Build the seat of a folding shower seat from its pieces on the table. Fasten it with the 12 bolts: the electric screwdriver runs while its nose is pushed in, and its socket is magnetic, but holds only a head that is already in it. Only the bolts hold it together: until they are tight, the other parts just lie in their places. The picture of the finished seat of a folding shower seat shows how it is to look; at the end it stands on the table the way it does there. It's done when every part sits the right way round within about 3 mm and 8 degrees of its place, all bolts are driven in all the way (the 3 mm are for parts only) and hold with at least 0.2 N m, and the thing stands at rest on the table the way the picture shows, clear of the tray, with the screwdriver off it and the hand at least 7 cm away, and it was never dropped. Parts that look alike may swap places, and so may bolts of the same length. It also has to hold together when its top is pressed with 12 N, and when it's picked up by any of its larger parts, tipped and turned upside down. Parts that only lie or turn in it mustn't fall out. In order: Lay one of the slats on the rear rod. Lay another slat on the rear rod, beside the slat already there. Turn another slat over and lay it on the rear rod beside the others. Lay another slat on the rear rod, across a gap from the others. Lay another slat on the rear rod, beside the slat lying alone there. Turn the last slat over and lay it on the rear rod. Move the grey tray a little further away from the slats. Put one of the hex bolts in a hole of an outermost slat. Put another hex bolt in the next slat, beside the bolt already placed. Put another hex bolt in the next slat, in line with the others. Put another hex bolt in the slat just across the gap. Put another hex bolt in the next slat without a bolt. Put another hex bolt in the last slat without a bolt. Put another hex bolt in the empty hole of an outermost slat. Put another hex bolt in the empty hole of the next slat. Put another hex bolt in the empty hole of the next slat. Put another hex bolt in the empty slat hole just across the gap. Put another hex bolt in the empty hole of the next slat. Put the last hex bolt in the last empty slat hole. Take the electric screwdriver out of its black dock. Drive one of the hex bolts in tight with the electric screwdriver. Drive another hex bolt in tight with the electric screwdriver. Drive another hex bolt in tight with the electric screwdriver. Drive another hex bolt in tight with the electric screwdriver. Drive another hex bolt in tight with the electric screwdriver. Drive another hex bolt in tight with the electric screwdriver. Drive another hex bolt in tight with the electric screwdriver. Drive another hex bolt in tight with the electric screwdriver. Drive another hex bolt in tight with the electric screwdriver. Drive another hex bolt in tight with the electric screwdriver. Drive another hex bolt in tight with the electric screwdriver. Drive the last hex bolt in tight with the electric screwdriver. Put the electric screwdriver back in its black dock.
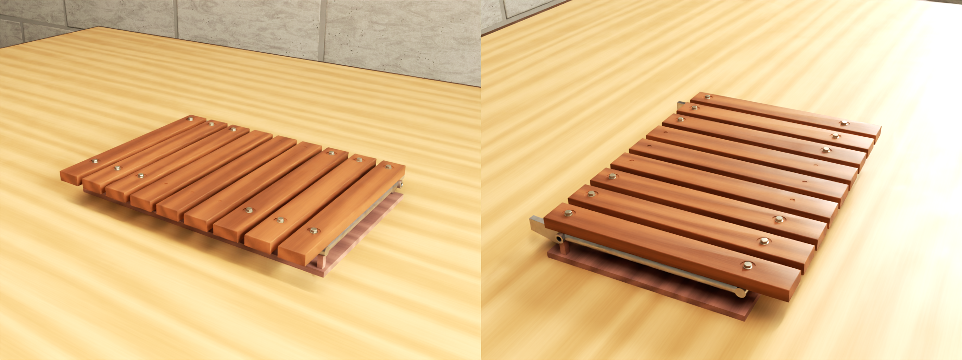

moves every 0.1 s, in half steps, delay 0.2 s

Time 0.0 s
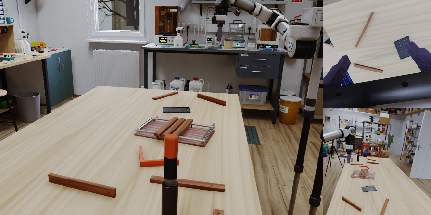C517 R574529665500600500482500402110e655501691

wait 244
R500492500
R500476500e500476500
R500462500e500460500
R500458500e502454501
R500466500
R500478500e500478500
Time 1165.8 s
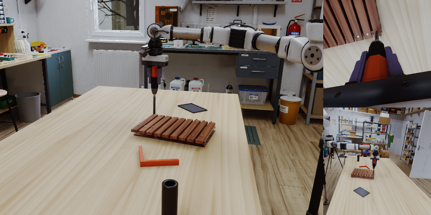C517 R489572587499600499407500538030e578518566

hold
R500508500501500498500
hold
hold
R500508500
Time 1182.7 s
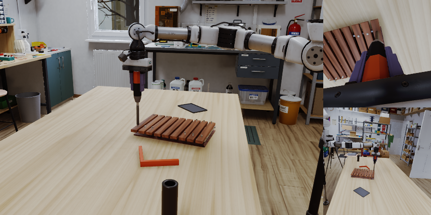C517 R473571548500600500407500538030e563517554

R502500501
hold
hold
hold
hold
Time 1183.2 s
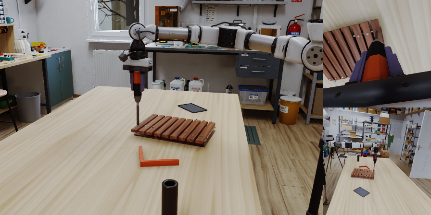C517 R473571548500600500407500538030e563517555

R501502498
R502504497
hold
hold
R500504500
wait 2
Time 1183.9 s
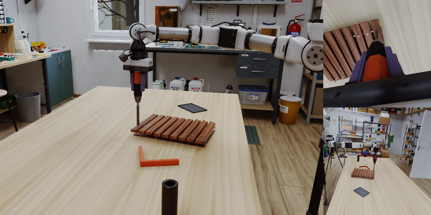C517 R473571548500600500407500538030e564517555

hold
hold
hold
hold
hold
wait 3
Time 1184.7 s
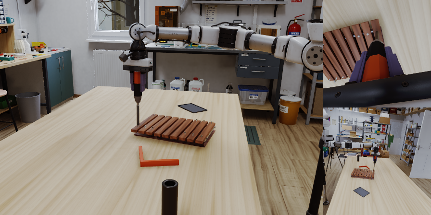C517 R473571548500600500407500538030e564517555

hold
hold
hold
hold
hold
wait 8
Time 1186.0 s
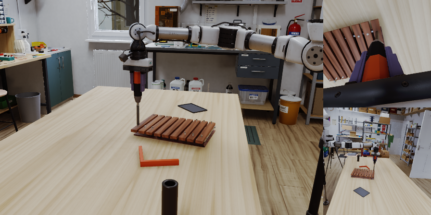C517 R473571548500600500407500538030e564517555

hold
hold
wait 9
R500506500
hold
R498506499
